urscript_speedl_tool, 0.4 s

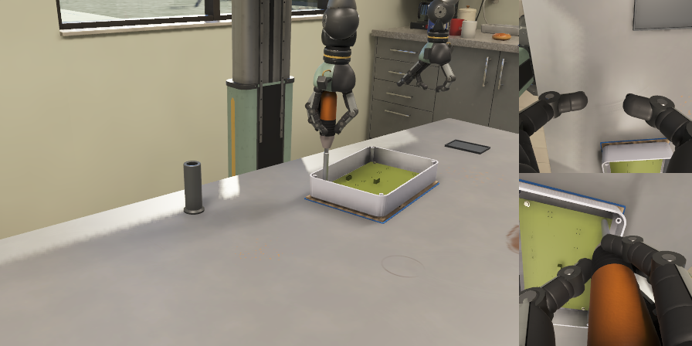R 163 331 1182, -4 100 3, -93 -5 37, 29, tips 0 -19 144, 23 6 146, 0 28 145, -23 5 146. L 529 340 1620, 0 100 0, 65 0 -76, 30, tips 0 24 129, 23 -103 129, 0 -23 131, -23 -101 130. Base. Camera 514, 0 35 94, 100 -1 0

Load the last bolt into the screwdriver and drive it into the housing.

speedl(in_tool([-0.002, 0.005, 0.004, 0.00, 0.00, 0.00]), a=5) # right
rq_move(225) # right
set_thumb([0.000, 0.000, 0.000]) # right
set_index([0.000, 0.000, 0.000]) # right
set_middle([0.000, 0.000, 0.000]) # right
set_ring([0.000, 0.000, 0.000]) # right
speedl(in_tool([0.000, 0.000, 0.000, 0.00, 0.00, 0.00]), a=5) # left
rq_move(194) # left
set_thumb([0.000, 0.000, 0.000]) # left
set_index([0.000, 0.000, 0.000]) # left
set_middle([0.000, 0.000, 0.000]) # left
set_ring([0.000, 0.000, 0.000]) # left
set_base([0.000, 0.000, 0.000])
